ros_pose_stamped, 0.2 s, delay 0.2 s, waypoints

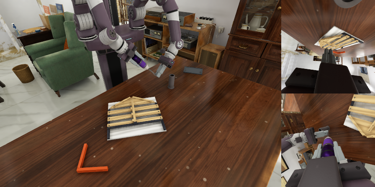R 456 -2 1037, 5 66 -75, 12 -75 -65, 35. L 457 121 910, 13 -70 -70, 99 10 9, 2. Base. Camera 1147 -330 1423, -71 33 -63, 46 89 -5
right_pose: {position: {x: 0.4562, y: -0.0024, z: 1.0367}, orientation: {x: -0.934, y: -0.047, z: -0.043, w: 0.351}}
right_gripper: {position: 0.0346}
left_pose: {position: {x: 0.4573, y: 0.1209, z: 0.9098}, orientation: {x: 0.632, y: 0.673, z: -0.228, w: 0.310}}
left_gripper: {position: 0.0018}
base: {forward: 0.0000, left: 0.0000, turn_left: 0.000}

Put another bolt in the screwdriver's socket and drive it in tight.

right_pose: {position: {x: 0.4560, y: -0.0015, z: 1.0363}, orientation: {x: -0.933, y: -0.047, z: -0.045, w: 0.353}}
right_gripper: {position: 0.0000}
left_pose: {position: {x: 0.4572, y: 0.1202, z: 0.9106}, orientation: {x: 0.630, y: 0.675, z: -0.227, w: 0.311}}
left_gripper: {position: 0.0138}
base: {forward: 0.0000, left: 0.0000, turn_left: -0.001}
